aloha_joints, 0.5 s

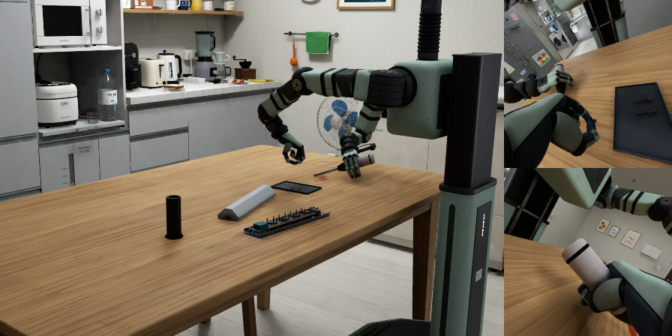R joints 89 12 4 76 -69 -52 -72, 335 -83 783, -52 30 -80, -26 84 48, 0, tips 12 42 99, 18 42 102, 4 30 98, -10 37 99. L joints 96 -2 13 45 -38 -82 -83, 491 91 823, -19 26 -95, 68 73 6, 0, tips 15 -34 90, 16 -45 91, 6 -38 53, -9 -36 47. Torso joints 702. Base. Camera -871 1855 1326, 65 -73 -23, -75 -66 1
[1.671, -0.030, 0.223, 0.792, -0.657, -1.428, -1.455, 0.00, 0.015, -0.034, 0.090, 0.016, -0.045, 0.091, 0.006, -0.038, 0.053, -0.009, -0.036, 0.047, 1.561, 0.212, 0.068, 1.333, -1.210, -0.900, -1.261, 0.00, 0.012, 0.042, 0.099, 0.018, 0.042, 0.102, 0.004, 0.030, 0.098, -0.010, 0.037, 0.099, 0.702, 0.000, 0.000, 0.000]

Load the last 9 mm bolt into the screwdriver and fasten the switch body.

[1.620, 0.014, 0.353, 0.782, -0.507, -1.308, -1.273, 0.00, 0.016, -0.037, 0.088, 0.017, -0.041, 0.089, 0.006, -0.038, 0.053, -0.009, -0.036, 0.048, 1.565, 0.210, 0.066, 1.336, -1.209, -0.899, -1.261, 0.00, 0.022, 0.064, 0.086, 0.016, 0.020, 0.087, 0.004, 0.029, 0.096, -0.009, 0.035, 0.098, 0.703, 0.000, 0.000, 0.000]
